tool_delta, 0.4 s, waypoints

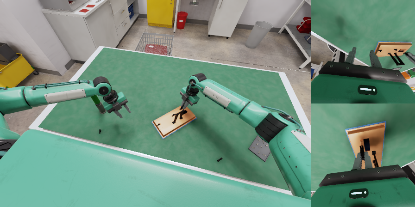R 181 688 460, -19 97 -12, 53 0 -85, 10. L -173 621 367, 31 94 -11, 84 -22 49, 43. Base. Camera 773, 0 82 57, 100 0 0

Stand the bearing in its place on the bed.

R503500514500500500490 L527404509518515538492 B500500500
